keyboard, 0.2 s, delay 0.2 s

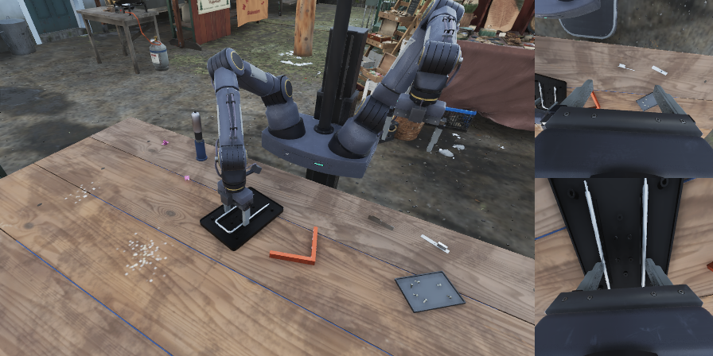R -84 683 658, 0 100 0, 74 0 -67, 77. L 402 417 700, 0 100 0, 88 0 -48, 110. Base. Camera 1474, 1 63 78, 100 -2 0

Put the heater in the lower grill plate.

R> d2 f2 w1 x10
